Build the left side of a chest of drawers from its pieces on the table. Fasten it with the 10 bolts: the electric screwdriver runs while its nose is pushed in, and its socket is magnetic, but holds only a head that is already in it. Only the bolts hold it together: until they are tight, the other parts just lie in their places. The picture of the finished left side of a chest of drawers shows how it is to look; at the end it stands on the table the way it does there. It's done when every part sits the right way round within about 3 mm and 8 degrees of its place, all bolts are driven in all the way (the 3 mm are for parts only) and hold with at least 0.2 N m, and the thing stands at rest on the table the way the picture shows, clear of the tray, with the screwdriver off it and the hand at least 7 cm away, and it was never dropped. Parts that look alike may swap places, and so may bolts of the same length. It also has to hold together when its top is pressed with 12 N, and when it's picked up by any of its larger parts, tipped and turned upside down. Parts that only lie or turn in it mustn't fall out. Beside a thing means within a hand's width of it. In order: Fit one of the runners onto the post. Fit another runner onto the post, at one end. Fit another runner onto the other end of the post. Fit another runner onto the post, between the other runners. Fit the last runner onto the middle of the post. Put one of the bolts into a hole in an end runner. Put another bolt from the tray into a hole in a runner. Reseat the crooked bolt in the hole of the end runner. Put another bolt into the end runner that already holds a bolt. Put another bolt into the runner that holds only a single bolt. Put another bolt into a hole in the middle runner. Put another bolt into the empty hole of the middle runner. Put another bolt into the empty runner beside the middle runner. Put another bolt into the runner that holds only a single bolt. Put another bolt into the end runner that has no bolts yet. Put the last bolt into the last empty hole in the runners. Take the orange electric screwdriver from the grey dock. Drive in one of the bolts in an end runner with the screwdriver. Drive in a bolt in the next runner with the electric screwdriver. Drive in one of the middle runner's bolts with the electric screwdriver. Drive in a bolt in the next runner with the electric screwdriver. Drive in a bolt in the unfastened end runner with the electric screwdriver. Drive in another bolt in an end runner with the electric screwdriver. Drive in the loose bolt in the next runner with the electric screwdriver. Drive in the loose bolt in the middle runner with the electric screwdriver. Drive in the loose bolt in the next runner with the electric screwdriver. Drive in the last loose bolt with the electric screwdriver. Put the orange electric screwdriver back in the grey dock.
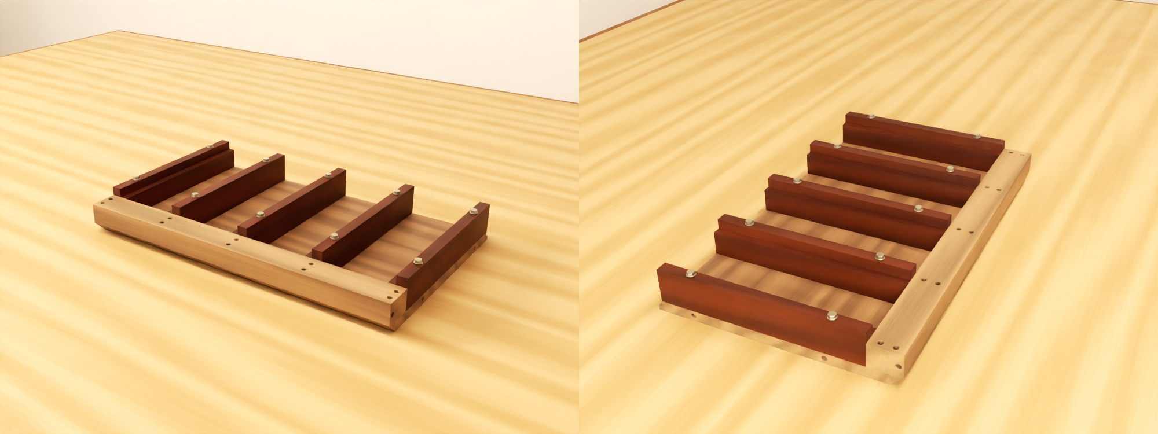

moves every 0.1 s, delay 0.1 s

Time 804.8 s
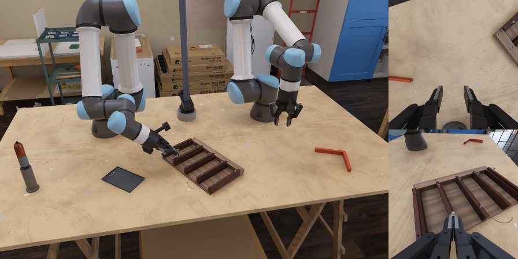C532 R483697519573564524531500405002 L595669535500600500400500505040

R500502500
R500502500
R500502500
R500502500
